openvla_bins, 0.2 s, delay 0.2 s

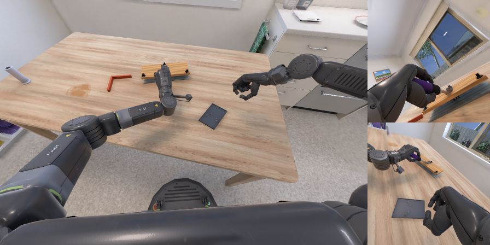R 240 -115 548, -28 63 72, -54 -73 43, 2, tips 17 35 106, 18 59 107, 6 43 74, -10 40 66, -22 39 60. L -98 -254 665, -18 -45 87, 8 88 47, 23, tips 15 -25 124, 24 -63 125, 6 -63 125, -10 -43 56, -22 -42 51. Base. Head -3 53. Camera 557, 0 -53 -85

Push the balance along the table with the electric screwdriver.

128 128 128 128 128 128 3 128 128 128 128 128 128 128 128 128 128 128 128 128 128 128 128 125 130 128 128 128 20 128 128 128 128 128 128 128 128 128 128 128 128 128 128 128 128 128 128 128 128
